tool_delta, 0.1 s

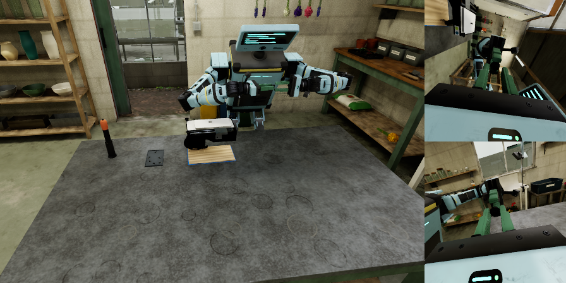R 315 473 1287, 99 -3 11, 11 1 -99, 22. L 351 473 1291, -99 0 -11, 0 -100 0, 27. Base. Camera 1593, 0 54 84, 100 0 0

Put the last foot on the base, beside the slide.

R500500500500500500494 L499500491500500500500 B500500500
